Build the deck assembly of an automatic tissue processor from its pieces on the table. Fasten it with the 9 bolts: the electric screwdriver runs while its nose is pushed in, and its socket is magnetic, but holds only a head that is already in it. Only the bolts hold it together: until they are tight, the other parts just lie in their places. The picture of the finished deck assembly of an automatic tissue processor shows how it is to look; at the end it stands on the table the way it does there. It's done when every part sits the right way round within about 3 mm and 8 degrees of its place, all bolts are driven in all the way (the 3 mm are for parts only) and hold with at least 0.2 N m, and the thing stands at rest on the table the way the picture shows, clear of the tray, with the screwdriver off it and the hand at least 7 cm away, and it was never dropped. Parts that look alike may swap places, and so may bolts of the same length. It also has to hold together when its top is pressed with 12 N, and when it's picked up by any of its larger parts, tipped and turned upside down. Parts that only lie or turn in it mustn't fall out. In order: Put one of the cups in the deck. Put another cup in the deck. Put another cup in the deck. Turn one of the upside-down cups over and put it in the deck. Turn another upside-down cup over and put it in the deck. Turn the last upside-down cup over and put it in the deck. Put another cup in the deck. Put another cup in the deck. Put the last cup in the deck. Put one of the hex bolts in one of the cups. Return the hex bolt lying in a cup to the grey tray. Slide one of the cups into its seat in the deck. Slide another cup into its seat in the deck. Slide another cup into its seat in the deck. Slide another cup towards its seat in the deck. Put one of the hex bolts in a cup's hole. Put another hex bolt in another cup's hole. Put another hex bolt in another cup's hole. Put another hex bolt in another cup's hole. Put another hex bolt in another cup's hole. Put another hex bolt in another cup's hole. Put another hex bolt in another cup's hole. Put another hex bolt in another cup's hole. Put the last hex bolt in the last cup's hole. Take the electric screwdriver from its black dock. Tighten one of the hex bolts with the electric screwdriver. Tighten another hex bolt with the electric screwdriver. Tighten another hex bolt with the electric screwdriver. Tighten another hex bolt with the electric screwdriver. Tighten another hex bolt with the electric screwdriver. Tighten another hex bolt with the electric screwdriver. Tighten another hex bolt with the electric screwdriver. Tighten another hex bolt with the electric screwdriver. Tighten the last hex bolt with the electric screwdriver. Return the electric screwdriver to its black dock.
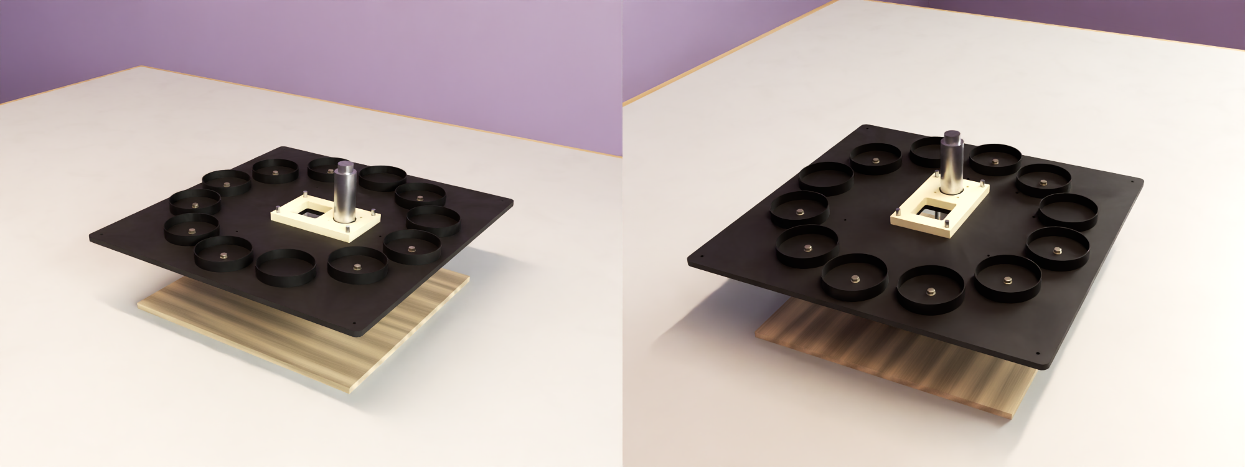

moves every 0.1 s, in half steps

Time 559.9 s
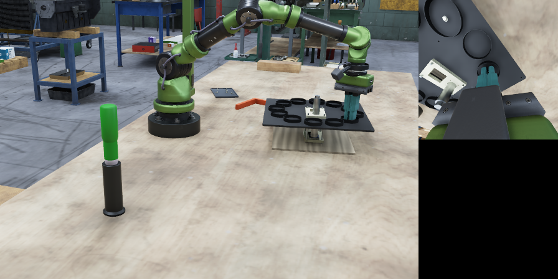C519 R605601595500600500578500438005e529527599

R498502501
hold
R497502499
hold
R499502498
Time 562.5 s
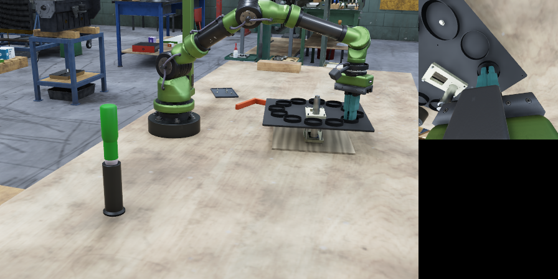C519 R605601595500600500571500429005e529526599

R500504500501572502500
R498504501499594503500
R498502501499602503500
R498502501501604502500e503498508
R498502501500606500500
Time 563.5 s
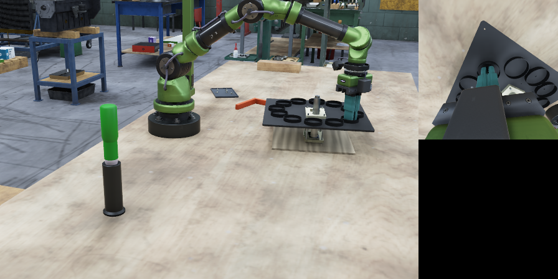C519 R605601595499600500416500446005e531524607

R498504501500604500500e501498510
R499504503501606502500
R501504502501606502500
R501504502500604500500
R501504502500604500500
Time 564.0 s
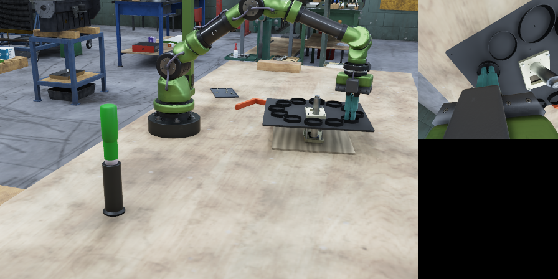C519 R605601595499600500413499550005e532523611

R501504502500604500500
R501504502500604500500
R501502502500604500500
R501502502500604500500e503498514
R500502500500602500500
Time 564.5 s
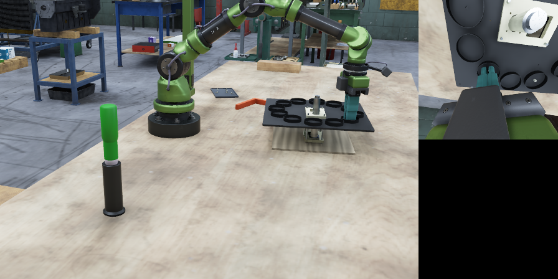C519 R605601595500600501494499600005e533522616

R500500500500582500500
R500498500498558501500
R500498500498532501500
R500496500
hold
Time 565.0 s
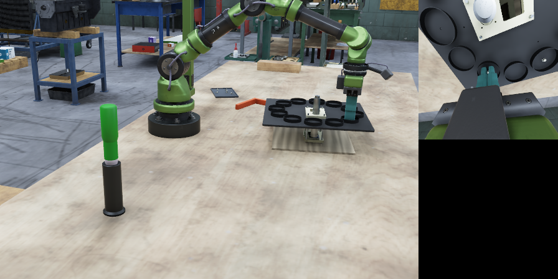C519 R605601595500600500531500595005e534522618

hold
hold
hold
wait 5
R500494500
hold
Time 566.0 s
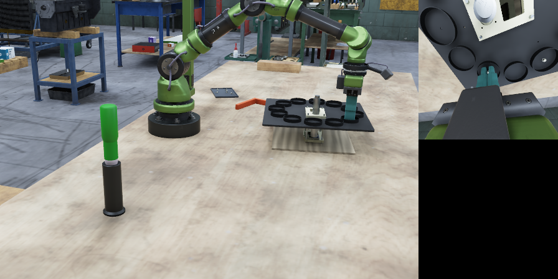C519 R605601595500600500531500595005e534522618

hold
hold
hold
hold
hold
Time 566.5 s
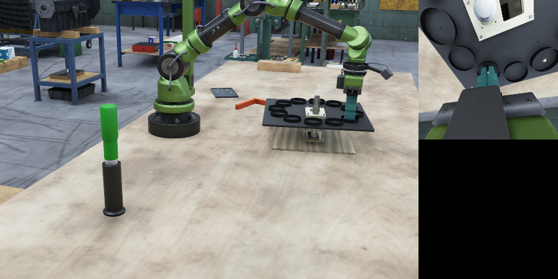C519 R605601595500600500531500595005e534522618

R500494500
hold
R502494499
R502494499
hold
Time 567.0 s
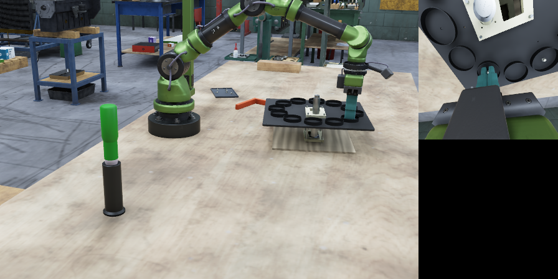C519 R605601595500600500531500595005e534522618

hold
hold
hold
hold
hold
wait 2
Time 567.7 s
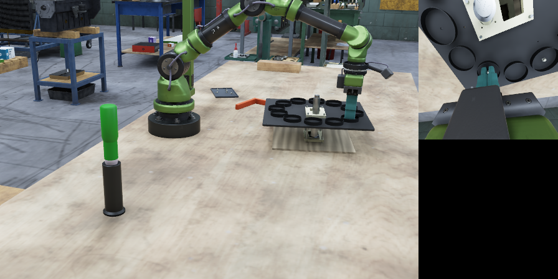C519 R605601595500600500531500595005e534522618

R502498499
R502500499
R502500499
hold
R499498498
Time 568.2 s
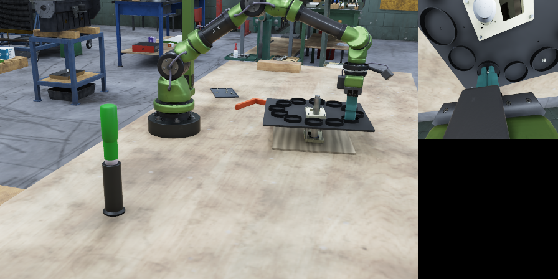C519 R605601595500600500531500595005e534523618

hold
R499500498
hold
hold
hold
hold
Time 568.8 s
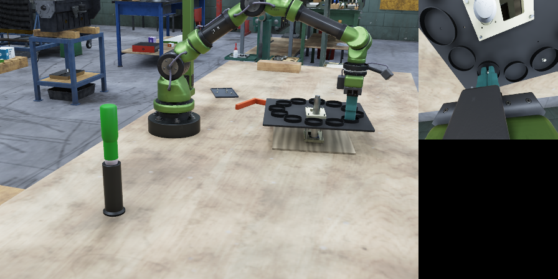C519 R605601595500600500531500595005e534522618

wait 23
R499500498500500500514
R499500498500500500509
hold
hold
R499498503
R499496503
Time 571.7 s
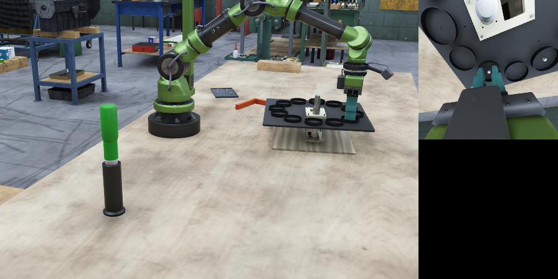C519 R605601595500600500531500595019e534522618

R501492502
R503484501500500500505
R500478506500498500500
R497476516500492500500
R492478532500482500510
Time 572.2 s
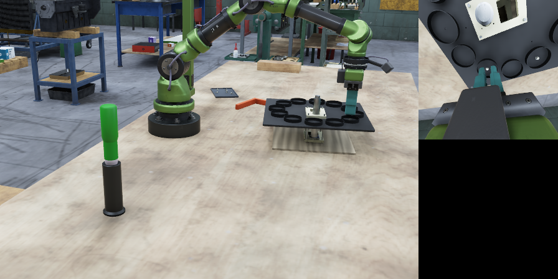C519 R605596596500600500528500596014e533521619

R487480555501468502500
R485484575501456502500
R481490591500448500500
R472496598500444500500
R469496600499442503500
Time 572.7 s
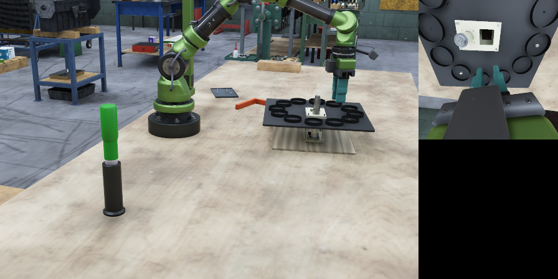C519 R600593618500600500486500599023e526513627

R468496598499442503500e474476522
R466498598501444502500
R462500598501444502500
R462500598501444502500
R461500596500444500500
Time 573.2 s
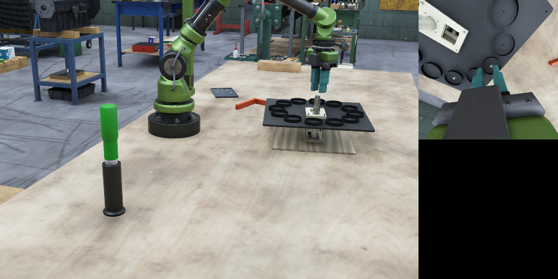C519 R590592645498600499436500577023e519507634

R460502594500444500500
R458504595499444503500
R457506595498444501500
R454510594500444500500
R453512592500446500500
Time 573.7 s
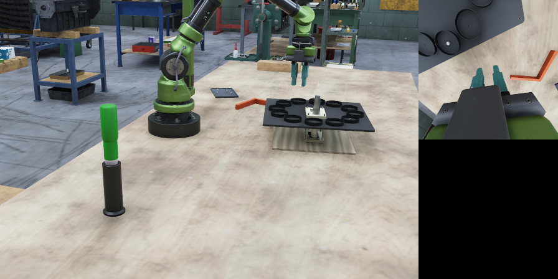C519 R579594671499600497405500533023e515505641

R451512593498446501500
R446512590499444503500
R443512587501444502500
R445512587500446500500
R447514586499444498500
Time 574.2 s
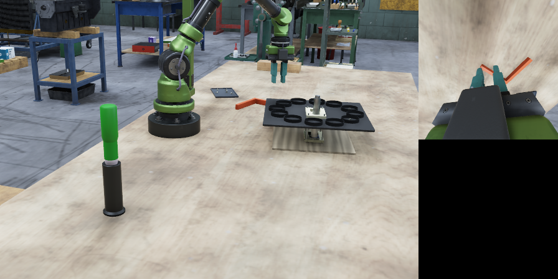C519 R564597696500600496402499480023e514505649

R444516585500444500500e508512529
R442520583500446500500
R442522583500446500500
R440522584500444500500
R440522584499444498500
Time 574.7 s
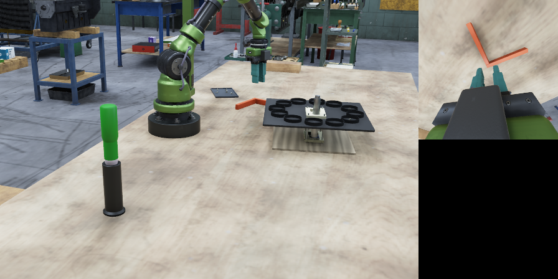C519 R548603720503600496426499432023e516510659

R439522582499444498500
R438524578500444500500
R437526575500446500500e514536540
R438528572502444499500e528548537
R442530571502446499500e528556539
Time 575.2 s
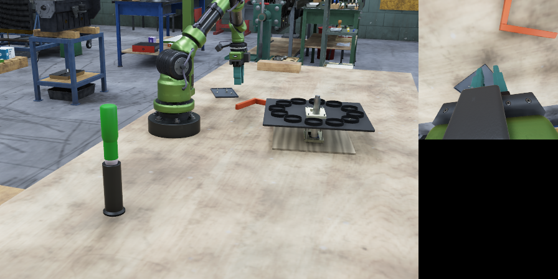C519 R531610741505600498472499404023e518520672

R442532571502448499500e522562545
R446534563501454497500e515562544
R457534547501466497500e509552537
R472528531500478500500
R488520515501490502500e508526512
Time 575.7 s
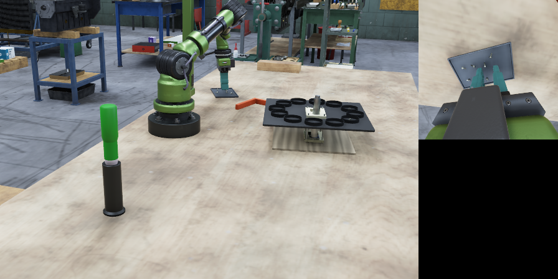C519 R518619756507600500509499400023e521534683

R496512506502496499500
R500506500
R500502500500500500500
hold
hold
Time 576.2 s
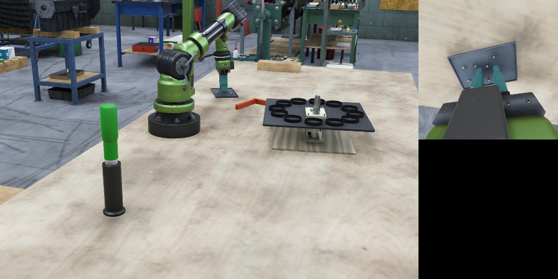C519 R518621757507600500511500401023e522536683

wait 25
R500500500500500500491
R498502501
R499506503500502500500e508512499
R501510502
R503510501e510516499
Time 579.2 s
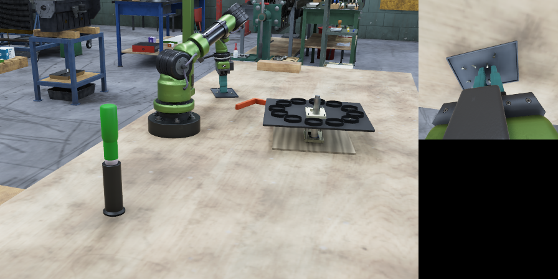C519 R517622757507600500510500401014e523538684

R502508499
R502506499
R500504500
R500502500
hold
R500502500500500500485
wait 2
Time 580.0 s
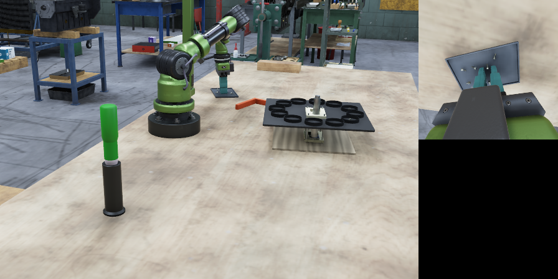C519 R518623757507600500510500401014e524540684

hold
hold
hold
hold
hold
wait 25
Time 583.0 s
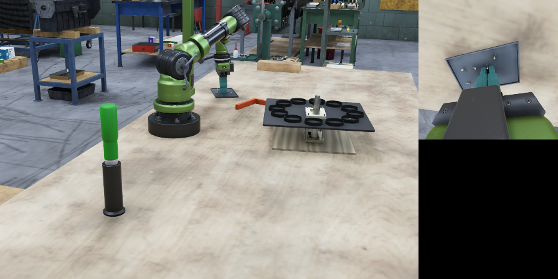C519 R518623757507600500510500401006e524540684

R500500500
R500498500
R500492500
R502486499
R505482496501502502500
R509478490501506502500
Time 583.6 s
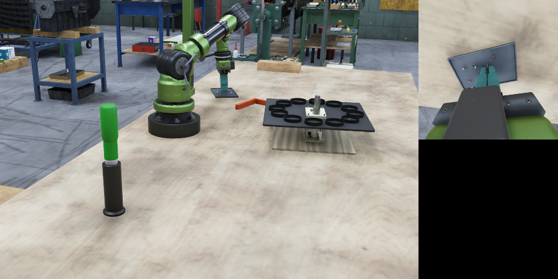C519 R518620757506600501509500400006e524538683

R519474481499512504500
R535472467499522509500
R549472452501530515500e536486445
R558470442501536516500
R562472434502540518500
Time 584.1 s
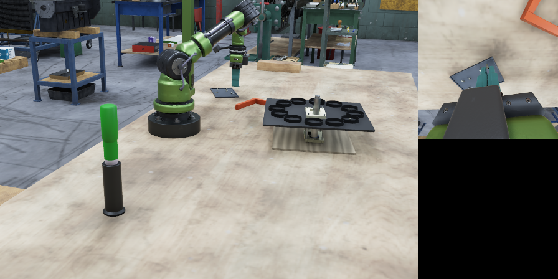C519 R531612744495600501482501402006e531534670

R565472429502542518500
R566472427504542518500e533488412
R563474425506542517500
R561476424508542516500
R561474424509542514500
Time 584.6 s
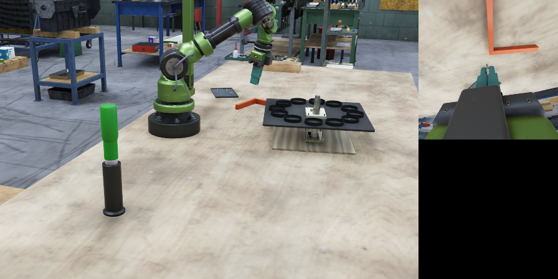C519 R548604724482597513445500417006e539529646

R561474424509542514500e507494404
R560476422512542515500
R557480419513544514500
R557480419513544513500
R556482417514542510500e481502409
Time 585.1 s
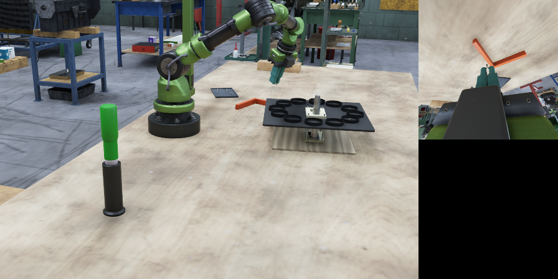C519 R564598702479592533415500447006e538528619

R556486417515542507500
R554490416515542507500
R551488415517544507500e467510416
R550488413518544504500
R550488411518544504500
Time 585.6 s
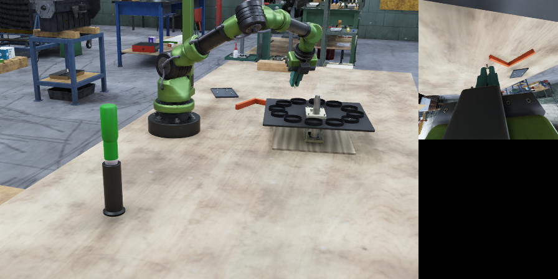C519 R577595680491585552402500482006e529530595

R548488412518544502500
R546490412517544500500e452518434
R543494411518544498500
R543498409518544496500
R540498414518542496500
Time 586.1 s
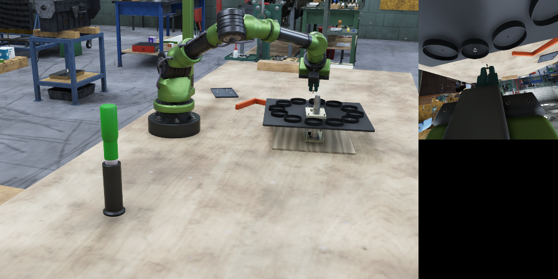C519 R591593653519573566404500528006e515534577

R536500426515538495500
R529504442511530494500
R517506458507520496500
R509508476506512498500
R505510490502506499500
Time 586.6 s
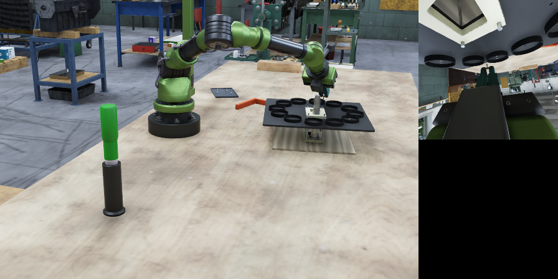C519 R597594641536566566412500548006e507537570

R503508497
R500506500
R500504500
hold
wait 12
R500504500
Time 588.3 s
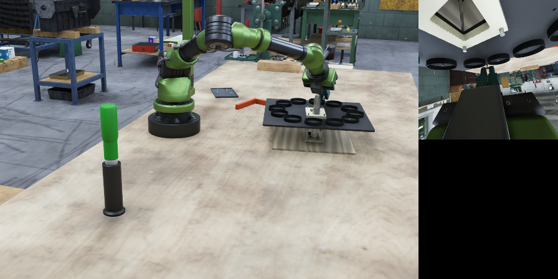C519 R597595641536566566412500548006e508538570

R502506499
R503508501e505512496
R503508503
R503504508
R503502508
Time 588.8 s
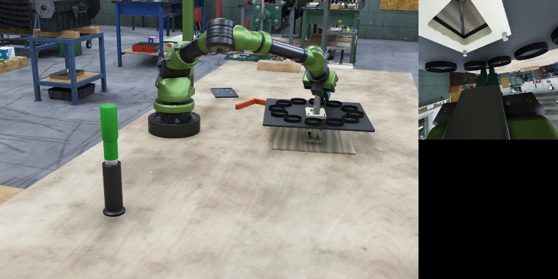C519 R597597641536566566412500548006e509539570

R504502507
R504502507
R502500506
R501500504
R501500504
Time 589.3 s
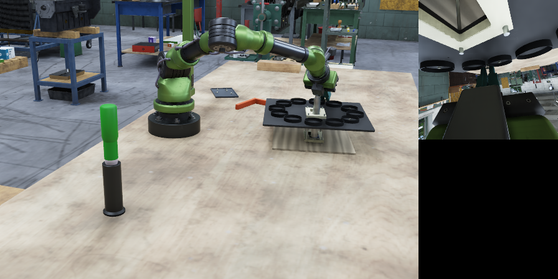C519 R598597643536566566412500548006e510539571

hold
hold
hold
R501500502
hold
hold
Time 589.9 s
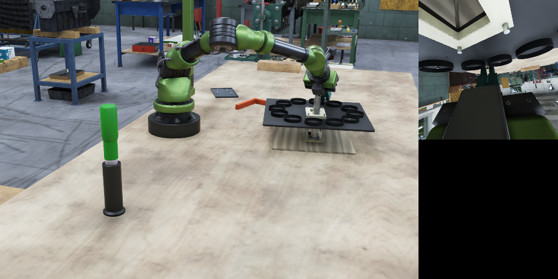C519 R598597643536566566412500548006e510539571

hold
hold
hold
hold
hold
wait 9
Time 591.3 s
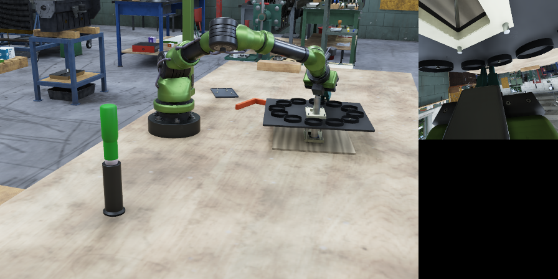C519 R598597643536566566412500548006e510539571

hold
R500500500500500500514
R500500500500500500509
hold
hold
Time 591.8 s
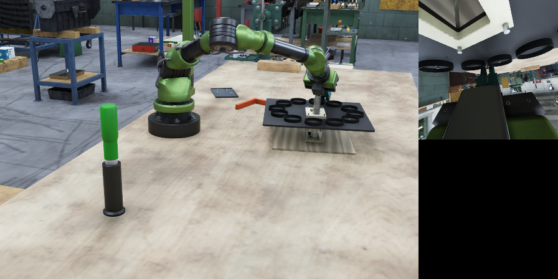C519 R598597643536566566412500548006e510539571

hold
hold
hold
R500498500
R502494499
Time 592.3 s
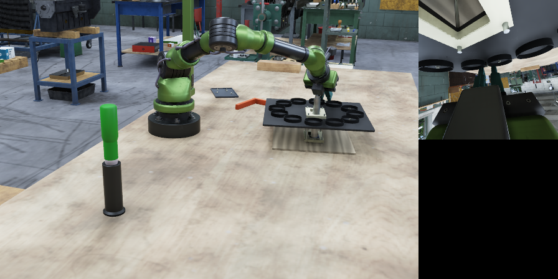C519 R599597643536566566412500548015e510539571

R501490497499496503500
R499488498495488504500
R498488501489478504500
R498492501483466506506
R499498498477456508500
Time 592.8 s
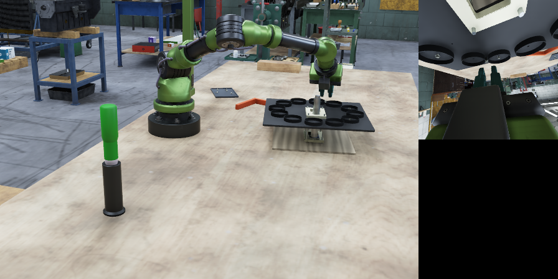C519 R598594643519574564404500529015e515538575

R499500498473448507500
R499502498470444504500e557496556
R497502499468442500500
R497504499469440496500
R497504499468440492500
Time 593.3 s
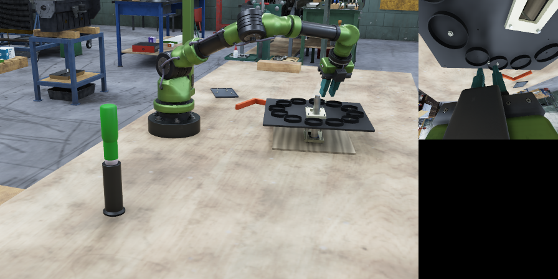C519 R598595643491589545402500480021e530535591

R497504499467440490500
R497504499470438485500
R497506497472436480500e505480532
R499506496473438477500
R499506496478444478500
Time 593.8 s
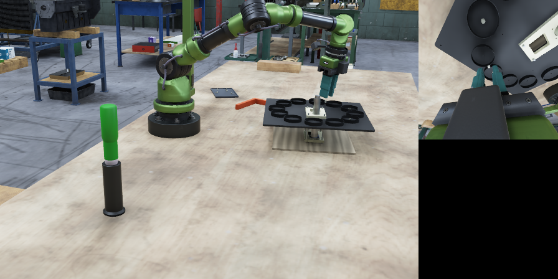C519 R597596642491599508434500425021e533529603

R499506496483454481500
R499504498489470487500e490490495
R500502500496482493500
R500502500499492496500
hold
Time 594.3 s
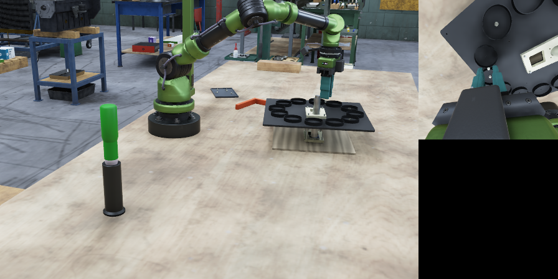C519 R597597641500600500452500412021e531526602

hold
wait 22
R500500500500500500494
R502504499
R503510497500500500492
R501512497
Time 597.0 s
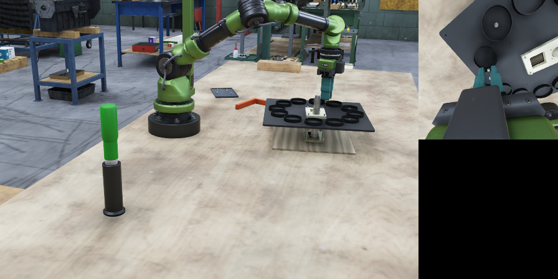C519 R598598641500600500451500413013e531527602

R501510497
R502508499
hold
R498502501
R498502501500500500487
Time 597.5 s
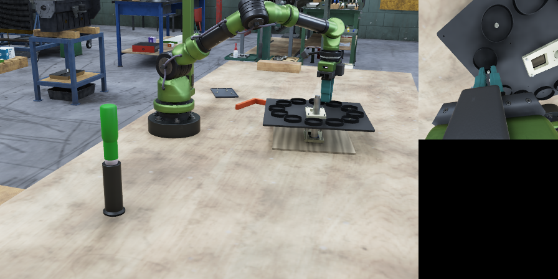C519 R597600641500600500451500413013e532528602

hold
hold
hold
hold
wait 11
R500498500
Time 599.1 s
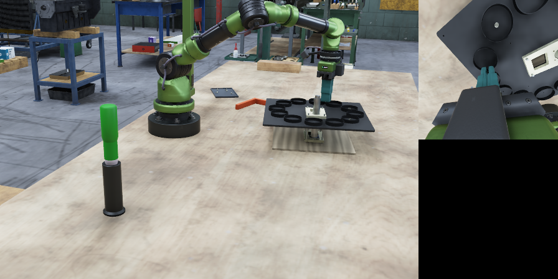C519 R597600641500600500451500413004e532528602

R500496500
R499488498
R499482496500496500500
R497470486500486500500
R493458475500472500500
